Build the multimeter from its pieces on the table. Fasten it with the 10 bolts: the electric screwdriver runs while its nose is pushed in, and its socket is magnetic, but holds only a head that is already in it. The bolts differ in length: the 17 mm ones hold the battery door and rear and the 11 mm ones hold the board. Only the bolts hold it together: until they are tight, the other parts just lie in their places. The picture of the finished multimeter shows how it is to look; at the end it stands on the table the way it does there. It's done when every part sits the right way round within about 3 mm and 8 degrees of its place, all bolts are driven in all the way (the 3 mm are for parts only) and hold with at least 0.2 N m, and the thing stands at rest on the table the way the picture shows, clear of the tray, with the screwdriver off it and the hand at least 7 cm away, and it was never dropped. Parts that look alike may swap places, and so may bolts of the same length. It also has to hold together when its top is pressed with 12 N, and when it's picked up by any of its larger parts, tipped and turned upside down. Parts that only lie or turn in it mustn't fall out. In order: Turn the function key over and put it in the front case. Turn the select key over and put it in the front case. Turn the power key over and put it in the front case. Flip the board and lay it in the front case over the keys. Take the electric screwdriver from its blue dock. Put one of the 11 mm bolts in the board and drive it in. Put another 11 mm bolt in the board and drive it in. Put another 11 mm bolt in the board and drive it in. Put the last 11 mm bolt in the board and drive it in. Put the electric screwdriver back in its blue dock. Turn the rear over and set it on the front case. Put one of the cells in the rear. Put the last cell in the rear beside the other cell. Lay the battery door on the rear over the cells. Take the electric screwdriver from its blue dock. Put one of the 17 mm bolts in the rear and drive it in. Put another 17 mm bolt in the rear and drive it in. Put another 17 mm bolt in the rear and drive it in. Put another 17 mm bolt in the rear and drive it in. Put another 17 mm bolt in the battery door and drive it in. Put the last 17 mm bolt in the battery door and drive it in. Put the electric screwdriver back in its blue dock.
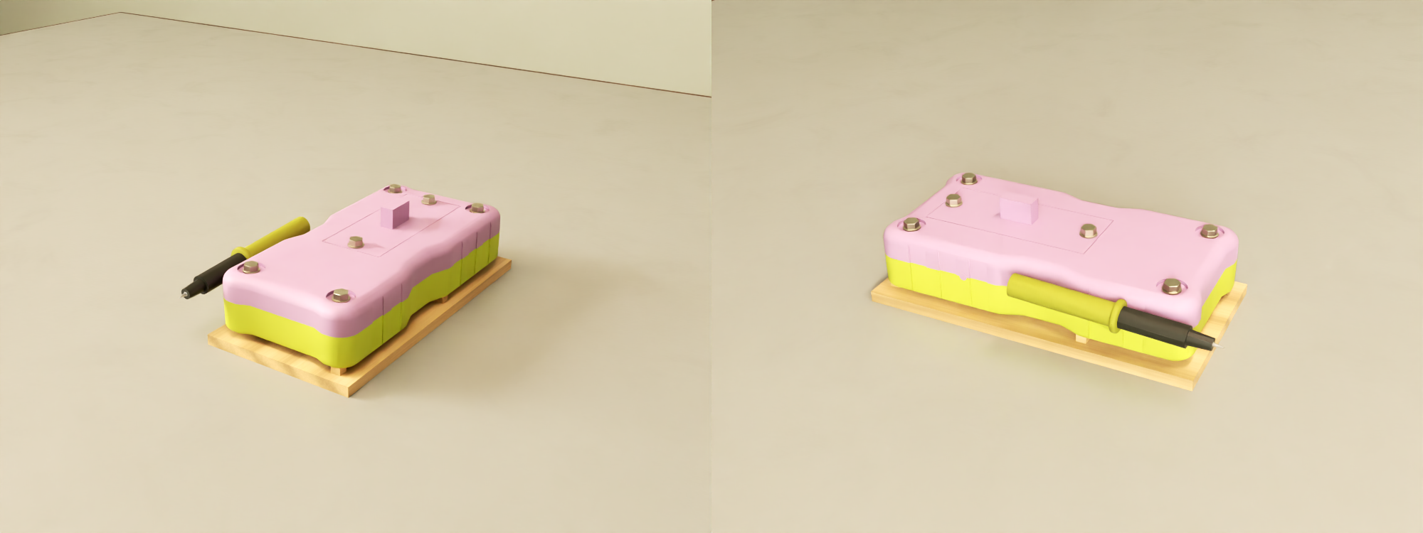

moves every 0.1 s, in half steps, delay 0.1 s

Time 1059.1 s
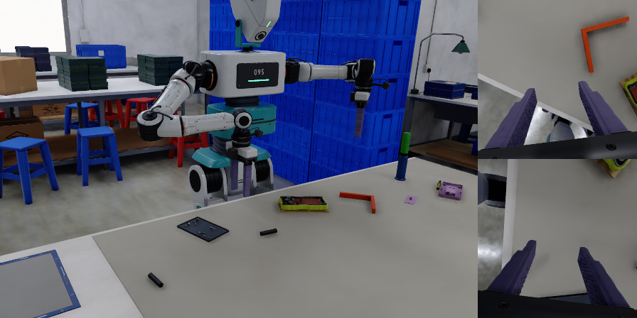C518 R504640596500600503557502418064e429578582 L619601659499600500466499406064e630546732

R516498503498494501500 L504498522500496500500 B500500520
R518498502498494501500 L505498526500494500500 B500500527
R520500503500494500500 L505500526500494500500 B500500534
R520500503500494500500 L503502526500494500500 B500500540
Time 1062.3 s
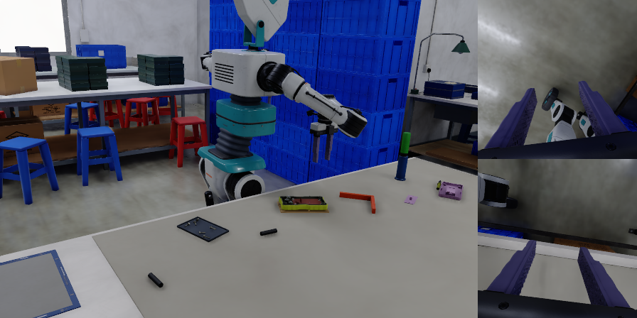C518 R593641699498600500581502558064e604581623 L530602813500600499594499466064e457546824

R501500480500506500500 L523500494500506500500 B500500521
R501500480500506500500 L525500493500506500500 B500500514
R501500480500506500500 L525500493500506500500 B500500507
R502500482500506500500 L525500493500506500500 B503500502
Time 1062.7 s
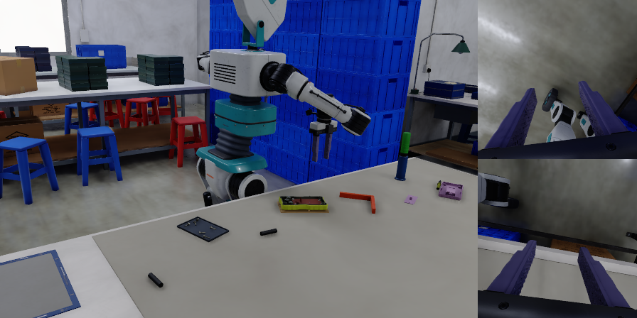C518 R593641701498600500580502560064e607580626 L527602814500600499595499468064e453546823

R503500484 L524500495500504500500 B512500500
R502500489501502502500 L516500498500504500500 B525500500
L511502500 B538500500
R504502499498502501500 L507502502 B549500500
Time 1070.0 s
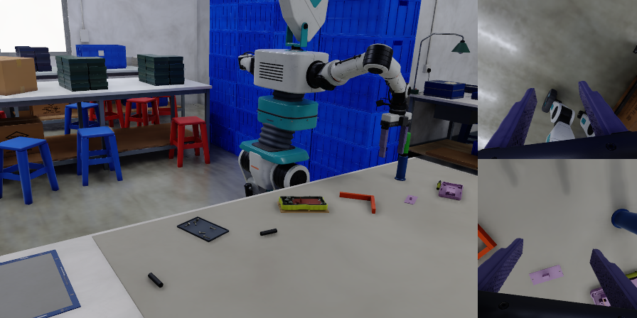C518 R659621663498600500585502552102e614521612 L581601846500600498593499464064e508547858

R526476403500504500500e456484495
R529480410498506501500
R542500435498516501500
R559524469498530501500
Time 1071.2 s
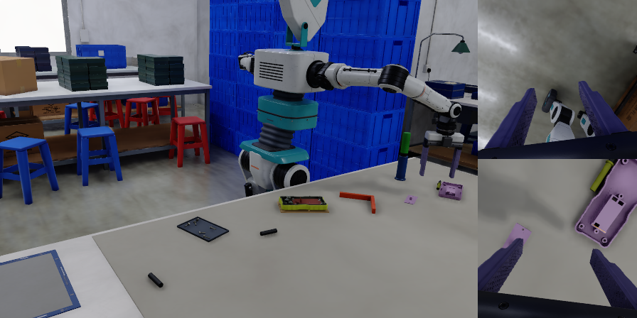C518 R700637641497600502599503484102e634542617 L581601846500600498593499464064e508547858

R575552517497544499500
R557538515499532498500
R533520509499518496500
R514508503499508496500
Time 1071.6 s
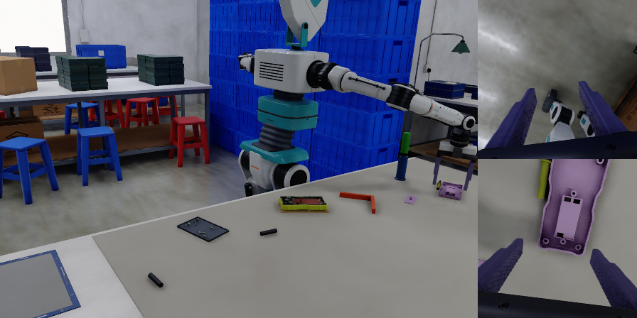C518 R716648644497600503588503454102e646558628 L581601846500600498593499464064e508547858

hold
hold
hold
hold
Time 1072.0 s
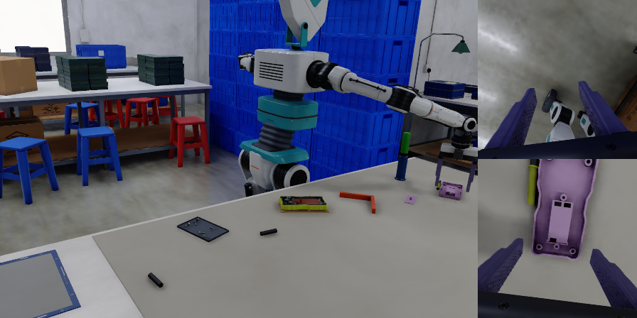C518 R718649644499600502587502450102e647559629 L581601846500600498593499464064e508547858

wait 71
R500506500
R498514501
R499522503500498500500
R501526502
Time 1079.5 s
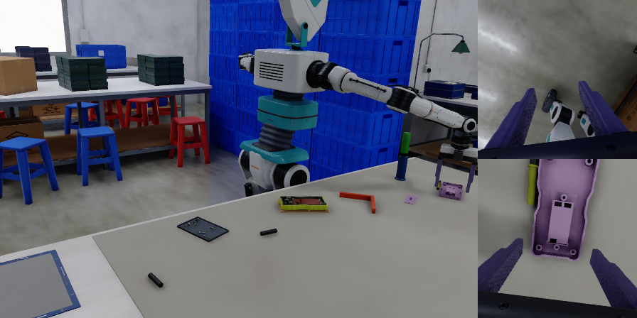C518 R718651644499600502587502450102e647560629 L581601846500600498593499464064e508547858

R500526500
R500524500e506504511
R501520502
R500514500
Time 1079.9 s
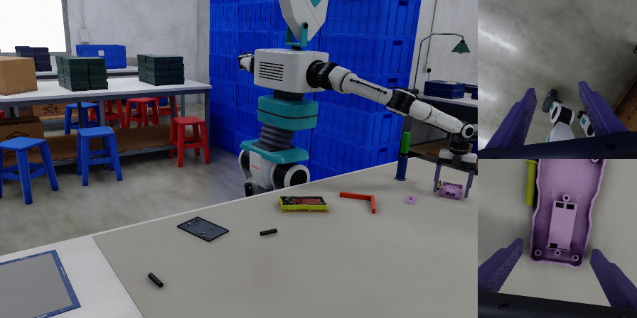C518 R718656645499600502587502451102e648562631 L581601846500600498593499464064e508546858

R500508500
hold
hold
hold
hold
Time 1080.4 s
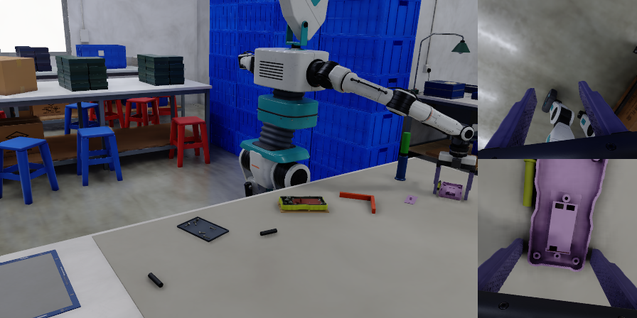C518 R718658645499600502587502451102e648562632 L581601846500600498593499464064e508546858

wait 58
R500500500500500500460
R500500500500500500460
R500500500500500500460
hold
R500500500500500500460
R500500500500500500490
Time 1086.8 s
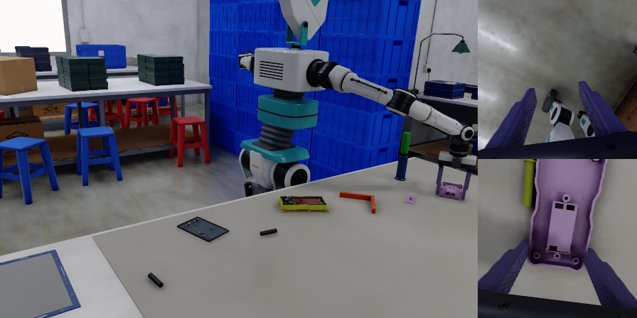C518 R718658645499600502587502451083e648562632 L581601846500600498593499464064e508546858

R500500500500500500490
R500500500500500500490
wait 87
R500492500
R500482500
R497470499
R493460498
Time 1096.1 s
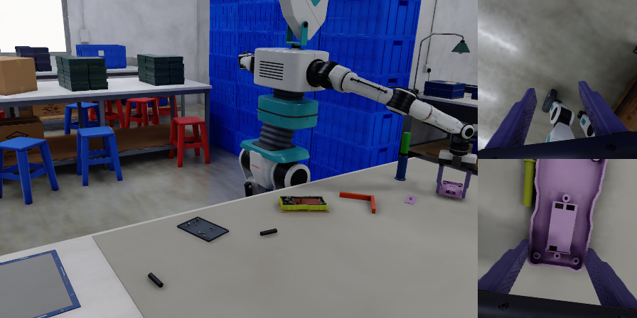C518 R718656645499600502587502451083e648561632 L581601846500600498593499464064e508546858

R478458491
R458466484
R442474475
R434478471
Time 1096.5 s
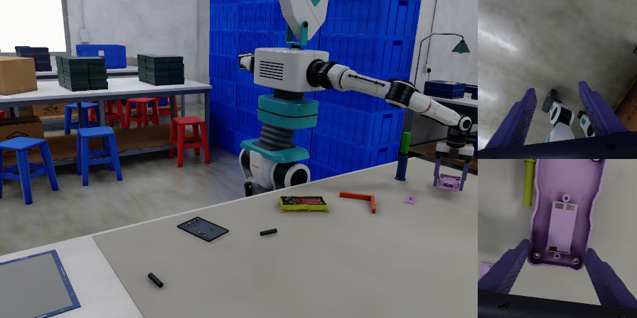C518 R711648642500600501587501451083e643554625 L581601846500600498593499464064e508546858

R432478472
R431480475e457444469
R431482475
R432482472
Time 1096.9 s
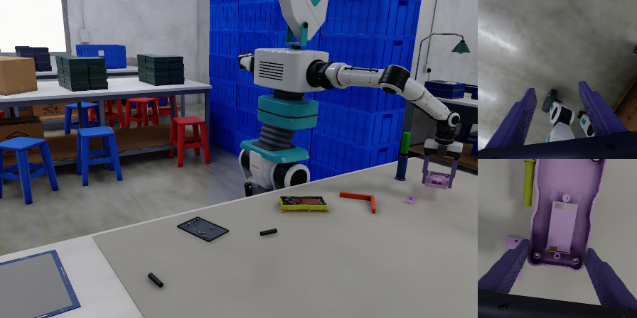C518 R696643636500600502587501451083e634540617 L581602846500600498593499464064e508546858

R442484475
R458488484
R476492492
hold
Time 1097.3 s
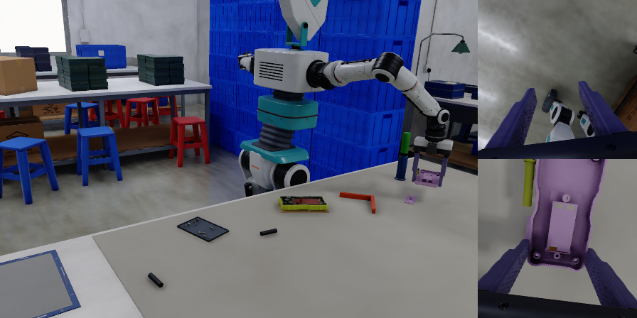C518 R685640632500600502587501451083e625530614 L581601846500600498593499464064e508547858

hold
R500500500
hold
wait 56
B496500500
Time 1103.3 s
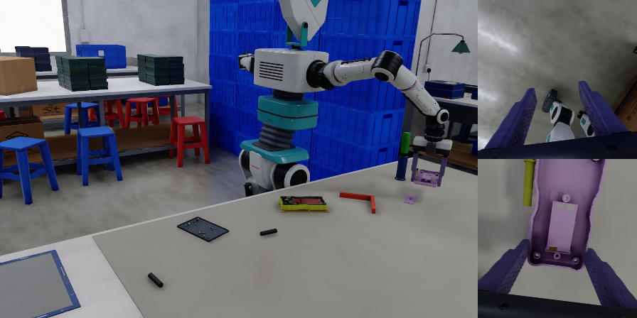C518 R685640631499600502587501451083e625529614 L581601846500600498593499464064e508547858

B487500500
B476500500
B465500500
B455500500
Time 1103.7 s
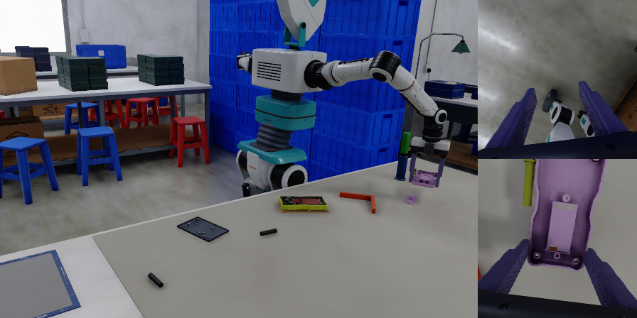C518 R680640629499600502587502451083e620529611 L577602843500600498593499464064e504547855

B448500500
B442500500
B438500500
B435500500
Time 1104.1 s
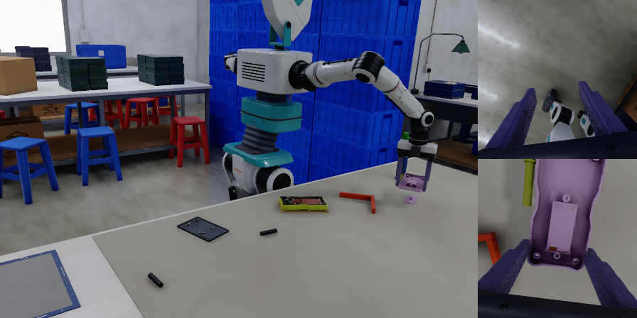C518 R662640616499600502587502451083e602529598 L558602831500600498593499464064e485547842

B435500500
B438500500
B443500500
B448500500
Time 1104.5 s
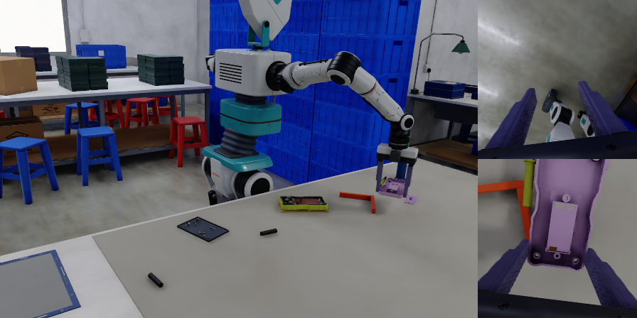C518 R638640600499600502587501451083e578529582 L534601814500600499593499464064e462547826

B456500500
B465500500
B476500500
B487500500
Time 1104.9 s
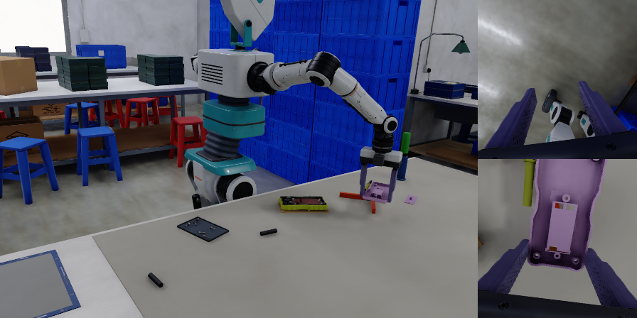C518 R621640589500600502587501451083e561529571 L518601803501600499593499464064e445547815

B496500499
R499500496 L506502500 B500500493
R490500485500502500500 L516500496500504500500 B501500483
R481500471500506500500 L525500493500506500500 B500500474
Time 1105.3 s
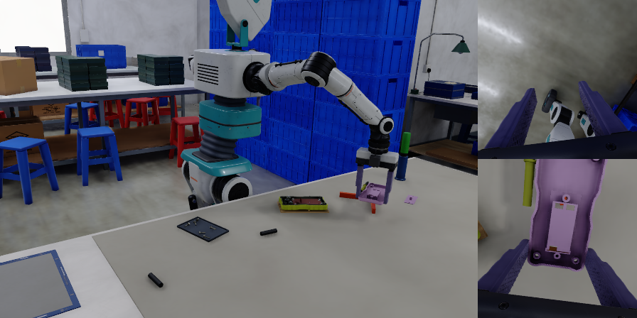C518 R618640586499600502587501451083e558528568 L517602801500600498593499464064e443547813

R474500465500508500500 L532498488500508500500 B499500465
R470500466502508499500 L533500486500508500500 B499500457
R470500466500508500500 L531500486500508500500 B500500449
R472500470501508502500 L527500488500508500500 B500500442
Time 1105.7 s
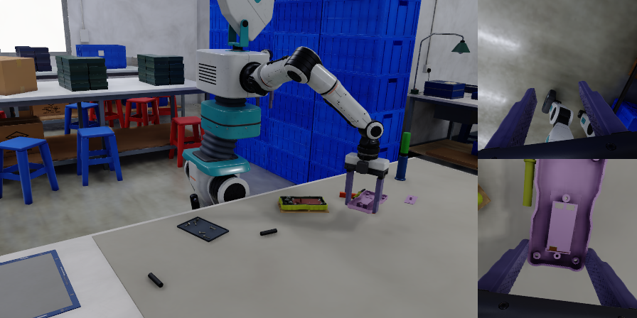C518 R601640566500600502578501438083e542525561 L535601794500600498586499449064e465547817

R473500474501506502500 L527500486500506500500 B500500436
R473500478500506500500 L522500485502506499500 B500500431
R475498484500506500500e481494501 L519500487 B500500427
R479498489500504500500 L515500488500504500500 B500500424
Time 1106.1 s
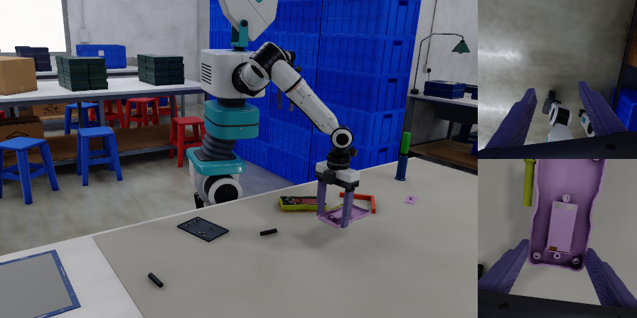C518 R570640540500600502561502420083e515522552 L561602778499600499571499430064e498548816

R481500490500504500500 L511498489 B500500422
R486500492 L507498491499504498500 B500500420
R490500495 L504500494 B500500420
B500500422
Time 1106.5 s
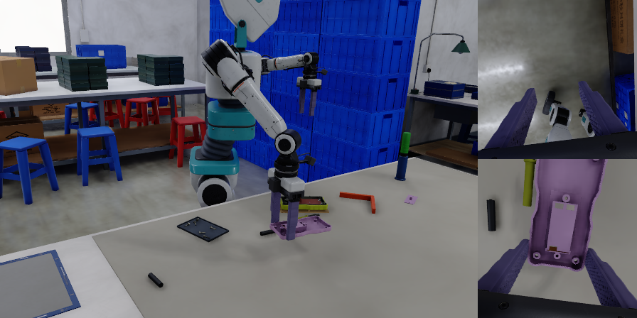C518 R530640521500600502537502407083e481521549 L584601753499600499550499413064e533548806

R503498501 B500500424
R509498501 L498500505500498500500 B500500427
R511500502500498500500 L495500508 B500500431
R518500502500496500500 L494500513500496500500 B500500436
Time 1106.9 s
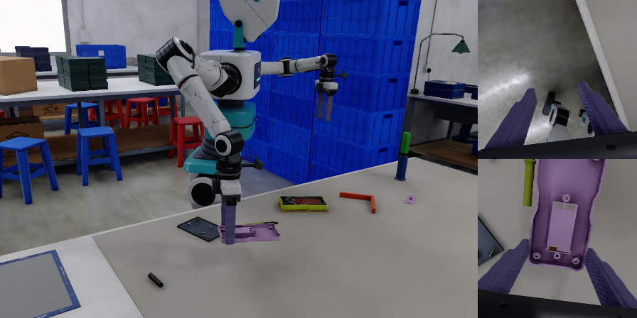C518 R491640514501600502514502401083e450521552 L598601727499600499528499404064e561548790

R524500502500496500500 L494500517500496500500 B500500443
R528500500500496500500 L493500522500496500500 B500500450
R533500498500494500500 L493500526500494500500 B500500457
R537500497500494500500 L493500528500492500500 B500500465
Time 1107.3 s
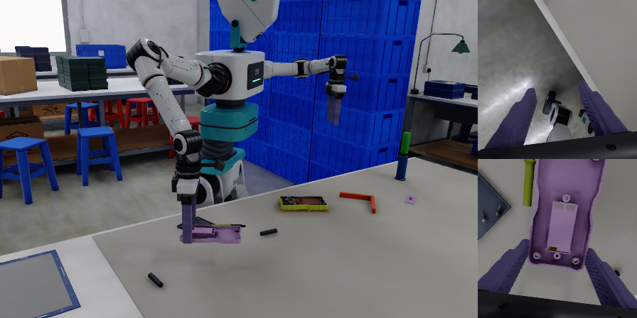C518 R466640515501600502499502400083e429522558 L604601709499600499513499401064e577548777

R539498496500494500500 L494502530500492500500 B500500474
R543498495500492500500 L493502533500494500500 B500500484
R545500496500490500500 L492500535500492500500 B500500493
R545500496498492501500 L492500535500492500500
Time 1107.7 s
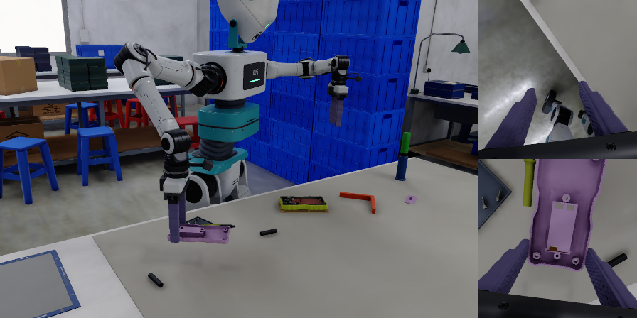C518 R461640515501600502496502400083e422525560 L605602705499600499511499401064e581548775

R537500497500494500500 L493500528500494500500
R523500500 L496500517
R510500498499498498500 L498500507500498500500
R504500500 L500500504
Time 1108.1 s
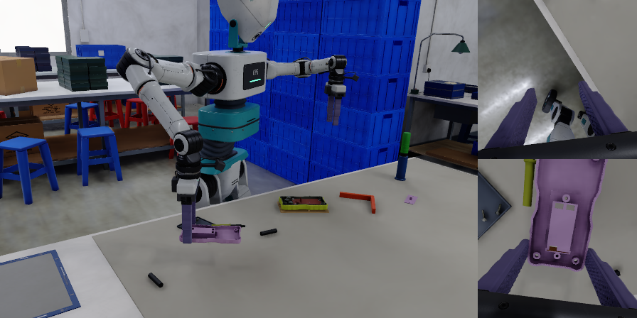C518 R468640515501600502501502400083e424529558 L603601711499600499515499401064e577548780

L501500502
hold
hold
hold
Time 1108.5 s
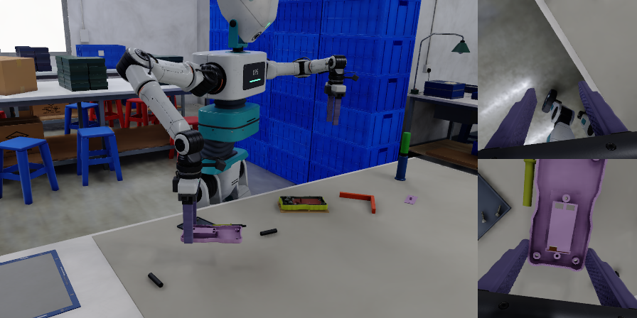C518 R469640515501600502501501400083e424529558 L603601711499600499515499401064e577548780

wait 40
L500500500500500500538
R513498512500496494500 L494504489498496507500
R532496529500492487500 L488508474496488518500
R554494548501486480500 L481514456492480531500
